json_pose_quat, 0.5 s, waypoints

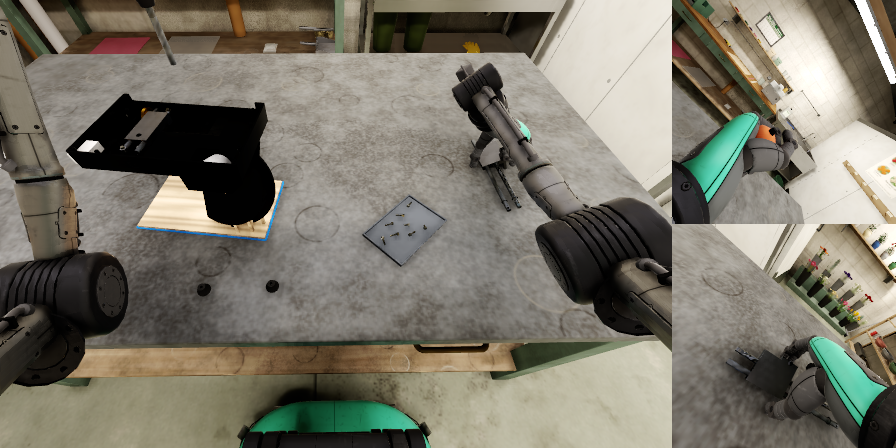R 663 -375 18, 1 -9 -100, 4 -100 9, 71, tips 15 3 124, 23 90 126, 7 90 125, -10 40 66, -21 39 59. L 689 204 445, 50 -86 8, -86 -51 -6, 0, tips 37 -65 102, 20 -36 71, 5 -35 70, -9 -31 65, -22 -31 60. Base. Camera 165 -1 463, 59 -1 -81, -1 -100 0
{"right": {"position": [0.663, -0.375, 0.018], "rotation": [0.046, 0.999, 0.019, 0.003], "gripper": 0.071, "thumb": [0.015, 0.003, 0.124], "index": [0.023, 0.090, 0.126], "middle": [0.007, 0.090, 0.125], "ring": [-0.010, 0.040, 0.066], "little": [-0.021, 0.039, 0.059]}, "left": {"position": [0.689, 0.204, 0.445], "rotation": [0.346, 0.576, -0.356, 0.650], "gripper": 0.000, "thumb": [0.037, -0.065, 0.102], "index": [0.020, -0.036, 0.071], "middle": [0.005, -0.035, 0.070], "ring": [-0.009, -0.031, 0.065], "little": [-0.022, -0.031, 0.060]}, "base": [0.000, 0.000, 0.000]}

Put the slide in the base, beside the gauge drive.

{"right": {"position": [0.663, -0.375, 0.017], "rotation": [0.046, 0.999, 0.019, 0.002], "gripper": 0.047, "thumb": [0.015, 0.009, 0.124], "index": [0.023, 0.084, 0.126], "middle": [0.007, 0.080, 0.125], "little": [-0.021, 0.039, 0.060]}, "left": {"rotation": [0.345, 0.578, -0.357, 0.648], "thumb": [0.034, -0.071, 0.099], "index": [0.021, -0.044, 0.055], "middle": [0.006, -0.045, 0.055], "ring": [-0.009, -0.042, 0.054], "little": [-0.023, -0.041, 0.048]}}
